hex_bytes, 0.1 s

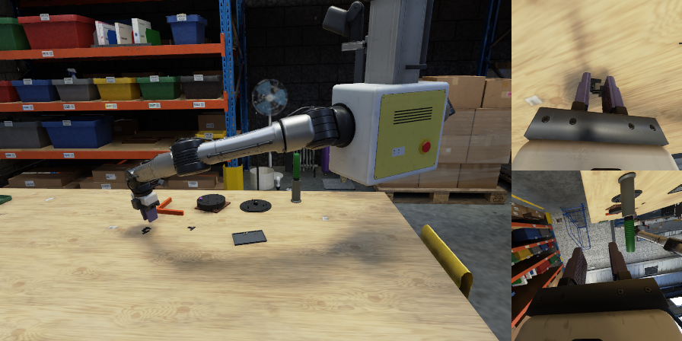R 355 417 1452, -90 43 -3, 3 0 -100, 38. L -419 537 1125, 9 99 11, 80 -1 -61, 22. Base. Camera 583, -1 31 95, 100 3 0

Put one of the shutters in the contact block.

8008008008008008009967FC7FF81B800800800C49800800800
